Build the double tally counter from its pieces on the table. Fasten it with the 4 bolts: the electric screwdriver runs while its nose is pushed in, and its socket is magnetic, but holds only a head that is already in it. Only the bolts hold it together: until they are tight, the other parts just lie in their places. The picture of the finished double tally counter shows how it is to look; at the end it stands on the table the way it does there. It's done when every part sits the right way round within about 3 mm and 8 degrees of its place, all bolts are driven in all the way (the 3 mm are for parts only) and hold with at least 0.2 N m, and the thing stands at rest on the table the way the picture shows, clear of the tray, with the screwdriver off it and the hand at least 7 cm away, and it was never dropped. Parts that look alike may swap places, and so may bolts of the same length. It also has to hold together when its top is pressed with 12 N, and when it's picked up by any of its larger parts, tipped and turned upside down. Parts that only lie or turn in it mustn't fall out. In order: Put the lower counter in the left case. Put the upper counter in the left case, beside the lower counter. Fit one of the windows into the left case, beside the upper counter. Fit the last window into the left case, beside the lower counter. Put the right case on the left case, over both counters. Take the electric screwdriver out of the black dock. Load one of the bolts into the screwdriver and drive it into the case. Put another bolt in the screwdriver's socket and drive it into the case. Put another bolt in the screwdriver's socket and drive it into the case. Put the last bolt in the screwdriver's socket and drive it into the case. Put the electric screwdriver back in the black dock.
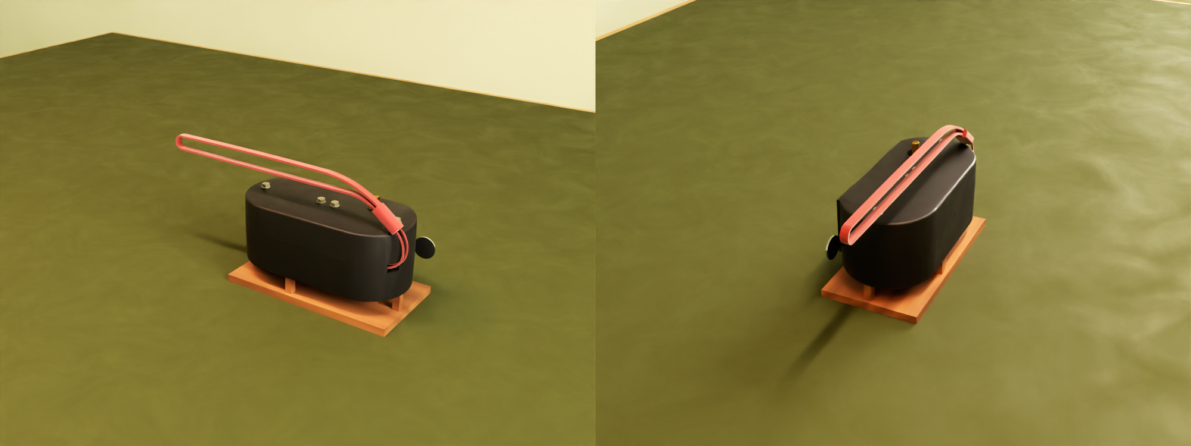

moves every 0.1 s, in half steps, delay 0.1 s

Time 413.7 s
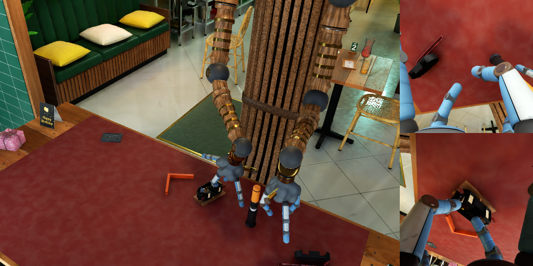C536 R536790561477594527424500435037t500472679i646500658m500528678r354500657e527691638 L588770496500600500400500496036t500528679i646500657m500473679r354500658e632696591

R498474504
R499488503
hold
hold
hold
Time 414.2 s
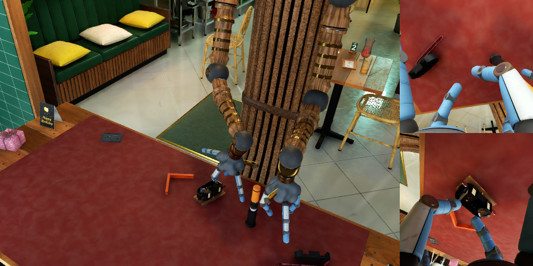C536 R535784561477593527424500435037t500472679i646500658m500528678r354500658e526692640 L588770496500600500400500496036t500528679i646500657m500473679r354500658e632696591

R499498503
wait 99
Lt500501500m500498500
L504500500t500507500m500493500
L512504493500502500500t500512500m500488500
L527512487t500516500m500484500
L543520479500502500500t500517500m500482500
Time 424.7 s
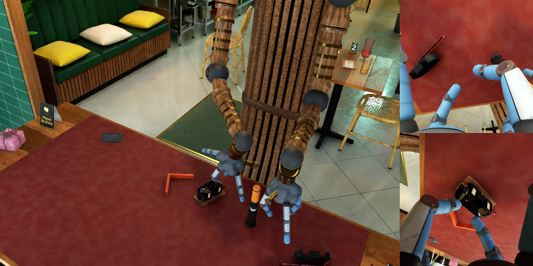C536 R535784561477593528424500435037t500472679i646500658m500528678r354500658e526692639 L590771495500600500400500497048t500535679i646500657m500467678r354500658e632696591

L561530469500504500500t500517500m500481500
L573538459t500517500m500481500
L581540457500504500500t500517500m500481500
L584536458t500517500m500482500
L586536457497504499500t500517500m500482500
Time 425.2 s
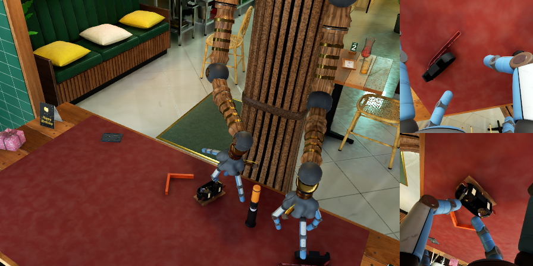C536 R535784561477593528424500435037t500472679i646500658m500528678r354500658e526692640 L607780486500600501400500500104t500562679i646500657m500439679r354500658e634694585

L583536456497504499500t500517500m500482500
L565540464t500518500m500481500
L538544478497502499500m500487500
L516538491
L503526498
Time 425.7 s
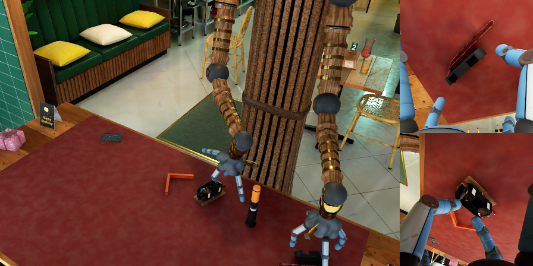C536 R536784561477593528424500435037t500472679i646500658m500528678r354500658e526692640 L626792475500600501400500503158t500589679i646500657m500412679r354500658e638690573

L499512503
hold
hold
hold
hold
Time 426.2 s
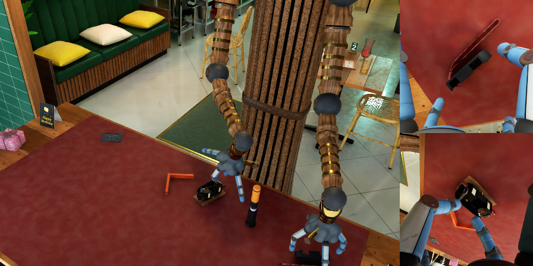C536 R535784561477593528424500435037t500472679i646500658m500528678r354500658e526692640 L626796474500600500400500503162t500591679i646500657m500410679r354500658e638689572

hold
hold
hold
hold
L499498503
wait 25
L499500503
L499504503
L499510503
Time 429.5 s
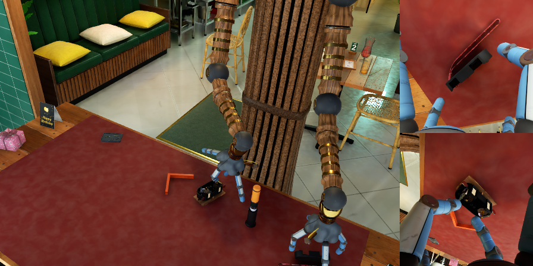C536 R535784561477593528424500435037t500472679i646500658m500528678r354500658e526692640 L626797474500600500400500503162t500591679i646500657m500410679r354500658e638689572

L501520502
L501528502
L499530503
L499526505
L498518504
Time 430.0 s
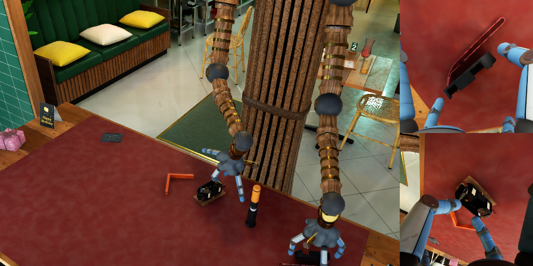C536 R535784561477593528424500435037t500472679i646500658m500528678r354500658e526692640 L626803474500600501400500503162t500591679i646500657m500410679r354500658e637687568

L498508501
L499504503
hold
L498500504
hold
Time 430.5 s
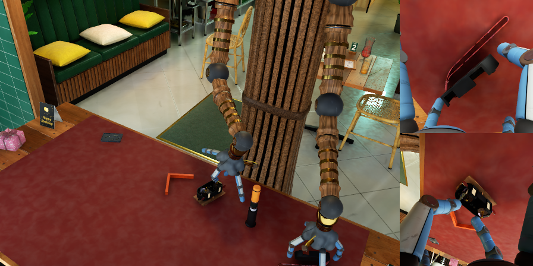C536 R535784561477593528424500435037t500472679i646500658m500528678r354500658e526692640 L626807474500600500400500503162t500591679i646500657m500410679r354500658e637686565

hold
L499498503t500497500m500501500
Lt500494500m500505500
hold
Lm500504500
